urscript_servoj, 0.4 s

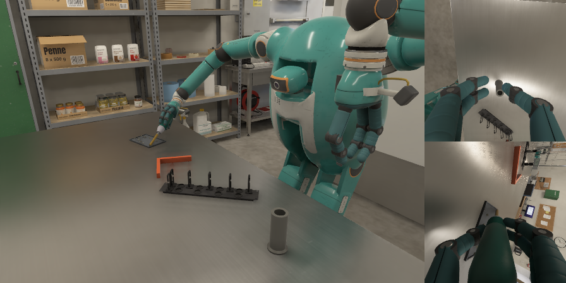R joints -3 85 -32 71 11 54 40, 374 -549 821, 71 56 -43, 19 44 88, 26, tips 0 -23 145, 12 21 145, -12 21 145. L joints 69 93 -47 99 -80 97 26, 425 433 1041, 0 0 -100, 100 0 0, 22, tips 0 20 145, 12 -19 147, -12 -18 146. Torso joints 474. Base. Camera 883 732 1259, -48 -80 -36, -85 52 -2
servoj([-0.0500, 1.4896, -0.5629, 1.2341, 0.1914, 0.9367, 0.6937]) # right
rq_move(202) # right
set_thumb([0.000, -0.023, 0.145]) # right
set_index([0.012, 0.021, 0.145]) # right
set_middle([-0.012, 0.021, 0.145]) # right
servoj([1.2071, 1.6225, -0.8204, 1.7363, -1.3896, 1.6848, 0.4572]) # left
rq_move(211) # left
set_thumb([0.000, 0.020, 0.145]) # left
set_index([0.012, -0.019, 0.147]) # left
set_middle([-0.012, -0.018, 0.146]) # left
set_torso([0.474])
set_base([0.000, 0.000, 0.0000])

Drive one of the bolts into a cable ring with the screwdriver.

servoj([-0.0989, 1.4744, -0.4788, 1.2400, 0.1393, 0.9280, 0.4037]) # right
rq_move(231) # right
set_thumb([0.000, 0.004, 0.132]) # right
set_index([0.012, 0.003, 0.139]) # right
set_middle([-0.012, 0.002, 0.138]) # right
servoj([1.2062, 1.6235, -0.8205, 1.7367, -1.3893, 1.6841, 0.4566]) # left
set_thumb([0.000, 0.019, 0.145]) # left
set_middle([-0.012, -0.019, 0.146]) # left
set_base([0.000, 0.000, -0.0002])
